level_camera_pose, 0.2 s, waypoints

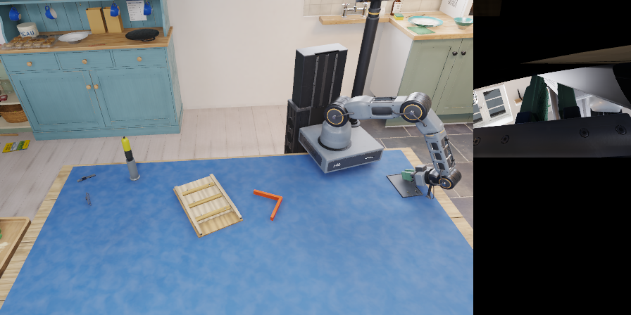R 752 1052 1211, -53 47 71, -80 -1 -59, 15. Base. Camera 1085, -2 61 79, 100 3 0
R688763553447547571420499441015 B500500500

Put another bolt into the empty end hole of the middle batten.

R688764553447547571420499441014
